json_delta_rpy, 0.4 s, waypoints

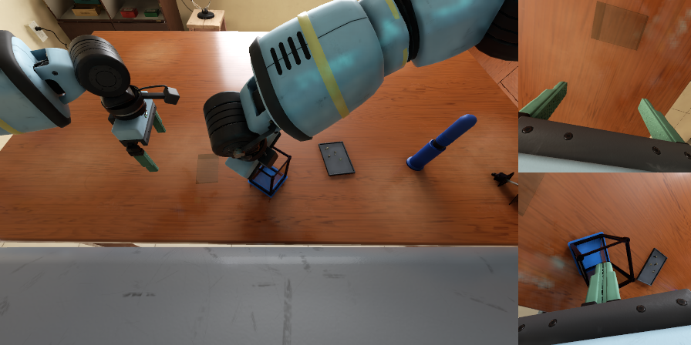R 455 -14 869, 32 -25 -91, 72 -56 41, 0. L 495 254 869, -1 0 -100, -100 -9 0, 110. Base. Head 0 60. Camera 187 0 1277, 50 0 -87, 0 -100 0

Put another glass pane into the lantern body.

{"right": {"position": {"x": 1.0, "y": -0.1, "z": -3.0}}, "base": {"forward": 0.0, "left": -0.1, "turn_left": 0.0}, "head": {"pan": -0.1, "tilt": -0.2}}
